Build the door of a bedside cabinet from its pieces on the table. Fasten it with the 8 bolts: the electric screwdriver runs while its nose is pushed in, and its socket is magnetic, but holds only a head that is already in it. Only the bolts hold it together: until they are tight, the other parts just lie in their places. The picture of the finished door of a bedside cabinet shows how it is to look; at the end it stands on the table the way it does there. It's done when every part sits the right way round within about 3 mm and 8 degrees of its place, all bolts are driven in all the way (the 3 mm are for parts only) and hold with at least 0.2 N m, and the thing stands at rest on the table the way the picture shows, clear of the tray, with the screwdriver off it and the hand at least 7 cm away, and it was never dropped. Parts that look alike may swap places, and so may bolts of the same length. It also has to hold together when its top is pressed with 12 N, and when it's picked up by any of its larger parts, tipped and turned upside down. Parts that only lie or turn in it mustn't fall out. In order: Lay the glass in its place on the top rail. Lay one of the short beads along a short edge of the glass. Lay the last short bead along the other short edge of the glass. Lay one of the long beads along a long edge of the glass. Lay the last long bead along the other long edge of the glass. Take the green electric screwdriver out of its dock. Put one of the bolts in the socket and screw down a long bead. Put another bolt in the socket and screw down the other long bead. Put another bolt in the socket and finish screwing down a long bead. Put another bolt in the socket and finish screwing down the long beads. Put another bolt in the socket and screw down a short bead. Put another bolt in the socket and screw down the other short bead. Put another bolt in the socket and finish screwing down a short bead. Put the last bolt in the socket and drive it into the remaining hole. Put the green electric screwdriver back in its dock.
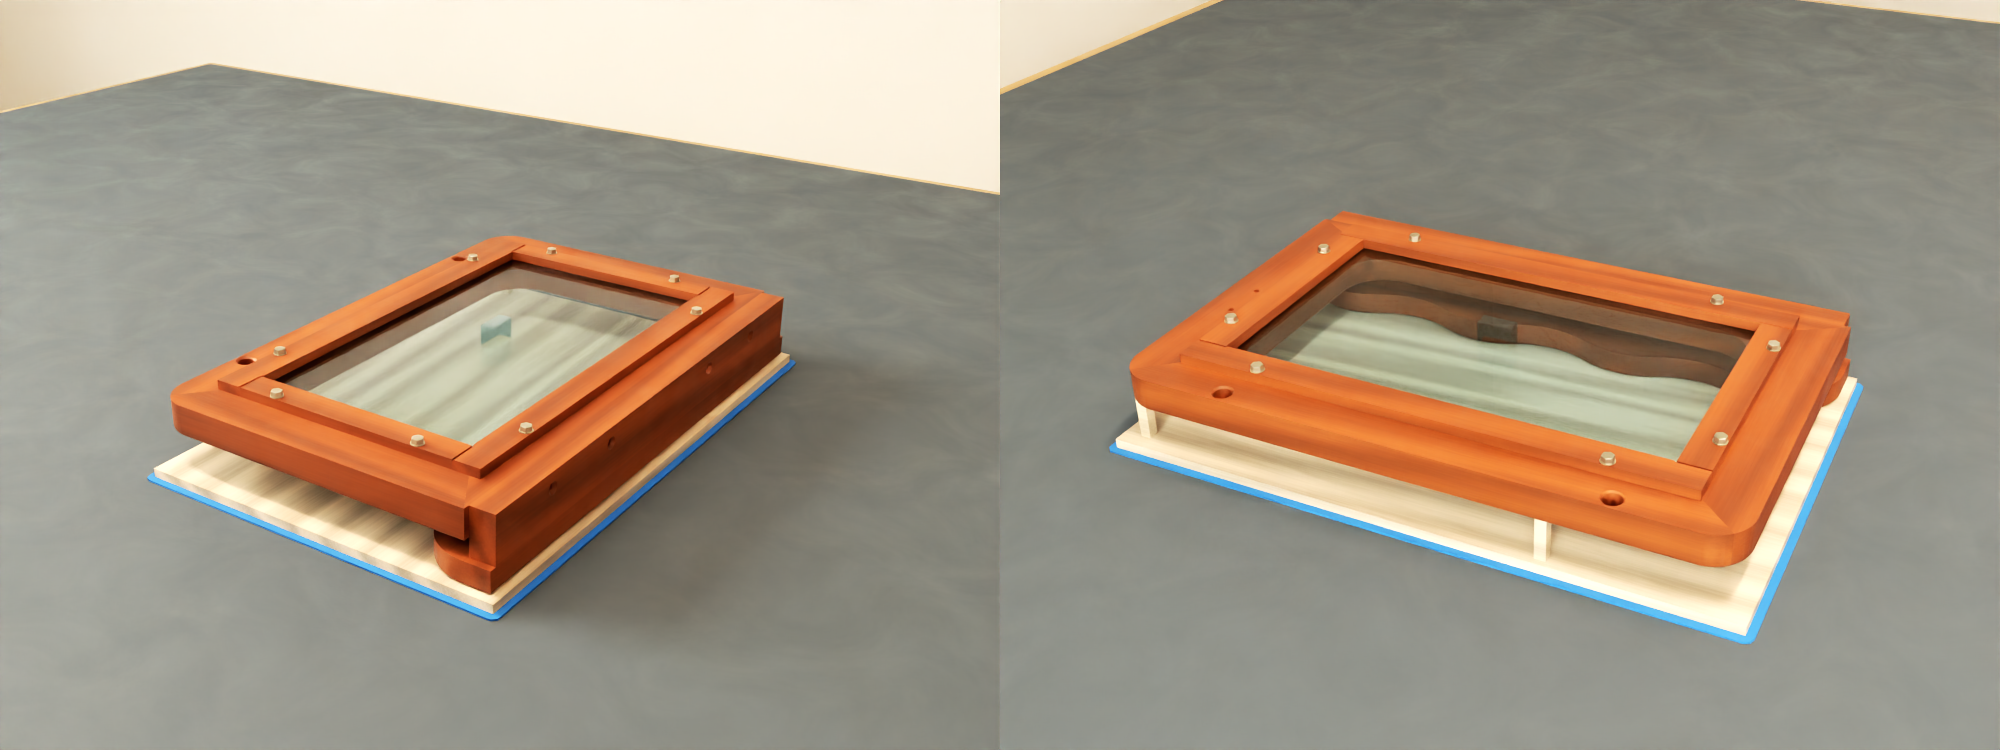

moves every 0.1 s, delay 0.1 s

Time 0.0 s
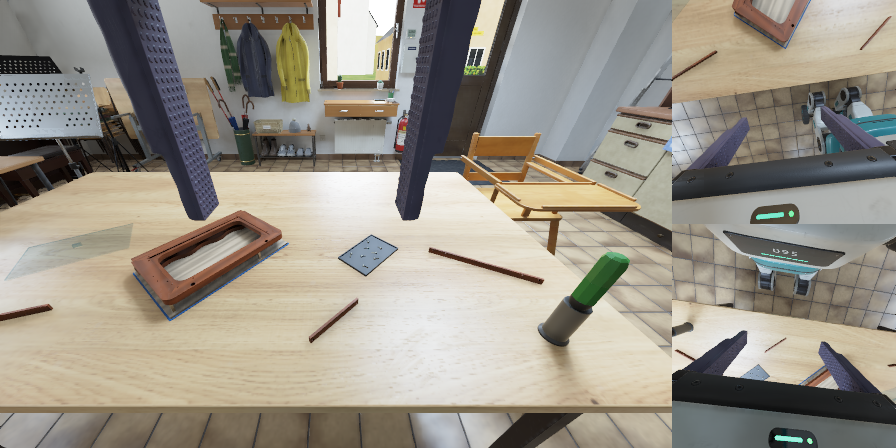C533 R493521283495600500400495507128e562490279 L408529283504600499600496496128e384490219

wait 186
L499500500500499500500
L495500500501497500500
L490500501502495499500
L485500501503492498500
L480501500504489498500
L476502500505487498500
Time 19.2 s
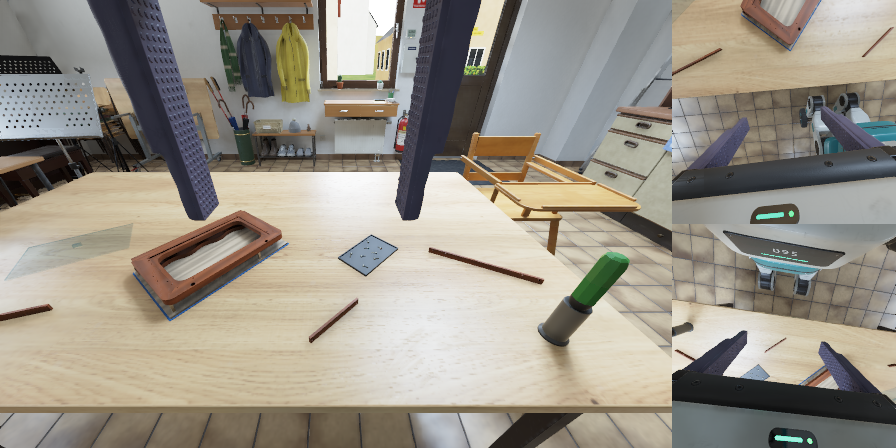C533 R493521283495600500400495507128e563490279 L402529283506600504600494506128e381494216

L472503501506484497500
L468505501506482496500e489519486
L466509501505481495500
L466512501505480494500
L465516503505480494500
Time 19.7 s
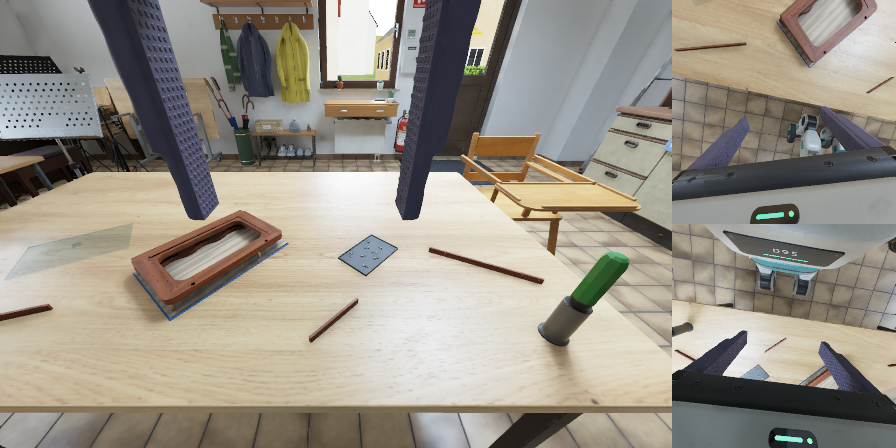C533 R493521283495600500400495507128e562490279 L386532283511598517591483537128e374506209

L466519505504479494500e486531495
L469523507503479493500e486533500
L472526510502480493500e487534504
L475527514501481493500e489533509
L479528518500481494500e490531513
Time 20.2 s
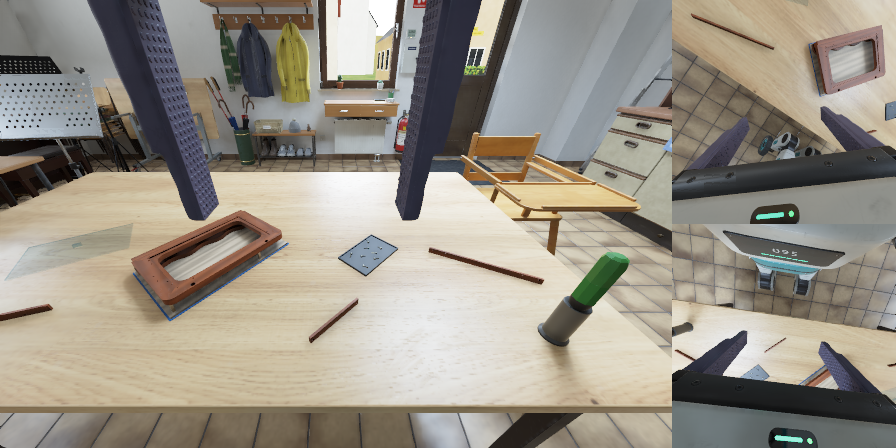C533 R493521283495600500400495507128e563490279 L369545287516594529566468567128e366525210

L484528522500482495500e492530518
L490526526500484496500e494526522
L493523529499485497500
L497518532499487498500
L500514533499488500500e499514530
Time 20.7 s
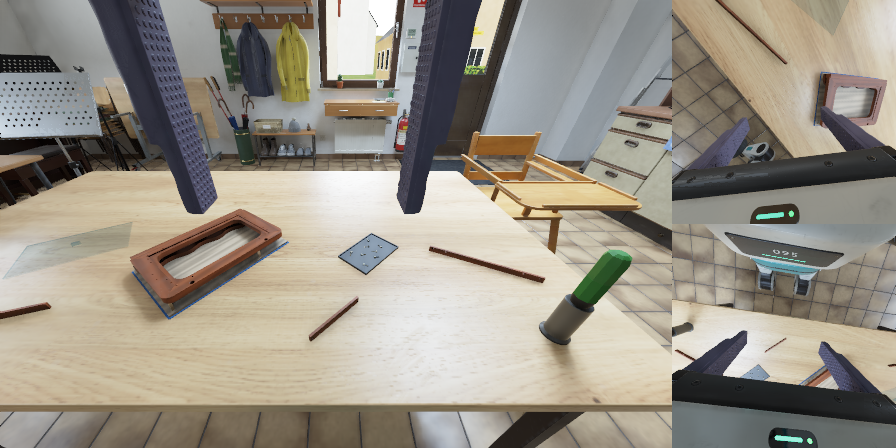C533 R493519283495600500400495507128e562489278 L363558301515593533538463585128e363537223

L502509534500488502500e501508530
Re501499501 L504503534501488503500e502502528
L505498533501489504500
L506490536501488506500e506493533
Re500500500 L508485537502489508500e507486532
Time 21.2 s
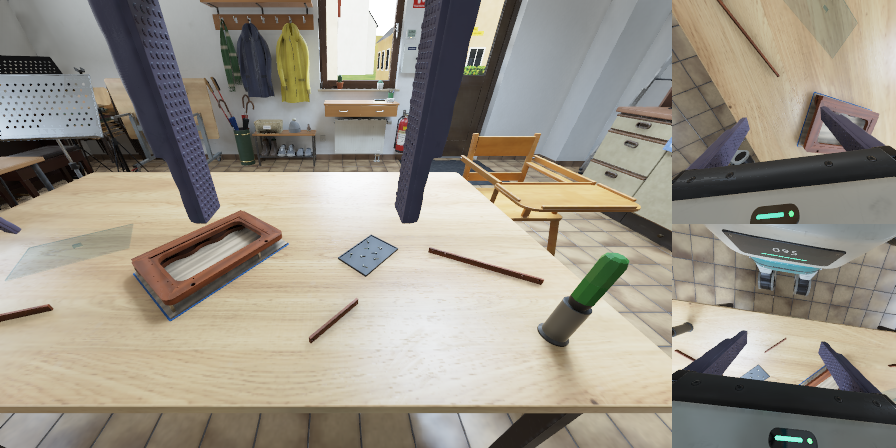C533 R493521283495600500400495507128e563489279 L365563318505594535521465591128e365541240

L508487528502491507500
L505486521503491506500e507490519
L505486519503492506500
L505485516503494506500e506489512
L505487513503495505500
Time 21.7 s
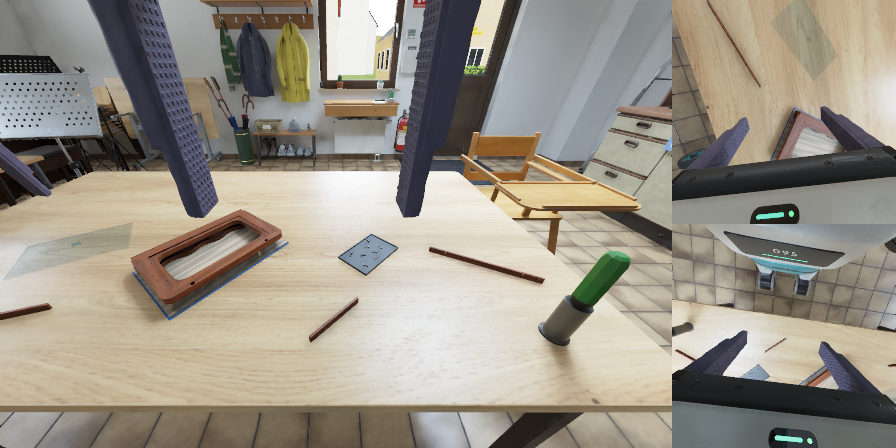C533 R493520283495600500400495507128e562490279 L369554333487592538509463593128e369533251

L503489509503496504500
L502492506502497503500e502493504
L501495504501498502500
hold
hold
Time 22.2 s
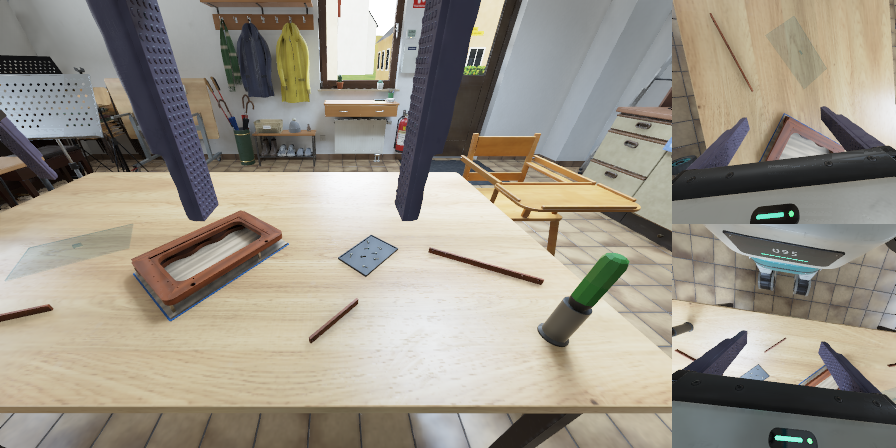C533 R493521283495600500400495507128e563490279 L371550337479589540506460592128e370531253

hold
hold
hold
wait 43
R503499502500501500500 L500503500499498499500
R508497507500504500500e506498497 L500508499499495497500
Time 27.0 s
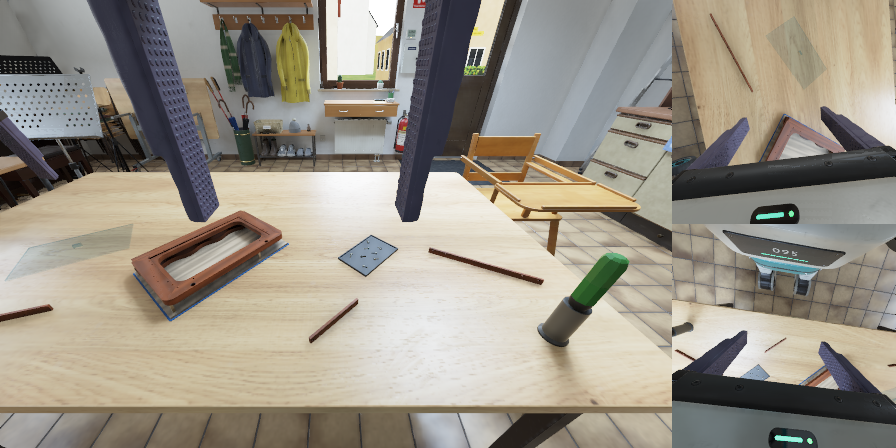C533 R493521284495600500400495507128e563490279 L371551337479590539504461592128e371531254

R517494515500509500494e514494493 L501517499497490493460
R527490522500513500500e521491488 L502528498495483488460
R536491527500516500460e526491487 L503538497492476486460
R541494528500517500460e529495489 L502546496489470485500
R544498527500517500460e530495487 L503546496489469485460
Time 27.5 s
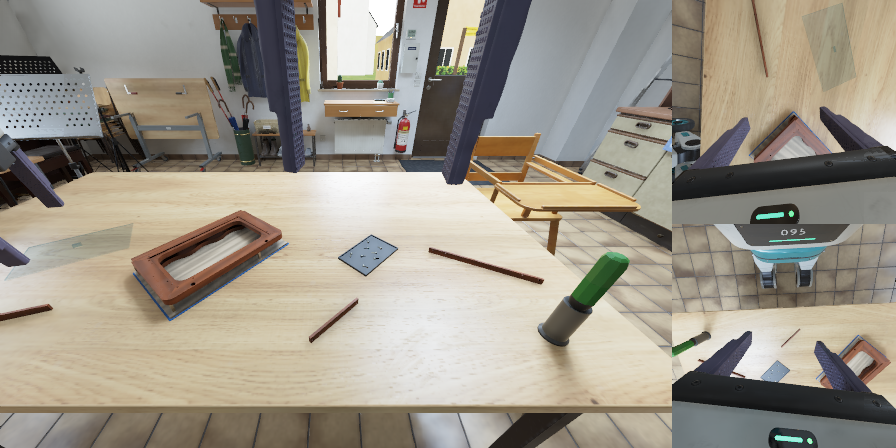C533 R509517297495600501405495532090e575486273 L372568336488597520462476589103e372534258

R546503524500516500460e530494482 L502541496489472488460
R547505520501516499460e529493478 L501531496491479492460
R548507517501515499479e529496480 L501520497495487496460
R549508513500514500500 L501510498497493498460
R550511511500515500500 L500503500499497499478
